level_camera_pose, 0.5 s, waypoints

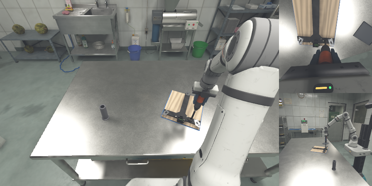R 330 549 507, 0 100 0, 96 0 -28, 36. Base. Head 0 43. Camera 731, 0 69 73, 100 0 0
R582637377500600500596500472036 B500500500 E500500

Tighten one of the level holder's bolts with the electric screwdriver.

R582637376500600500596500472000
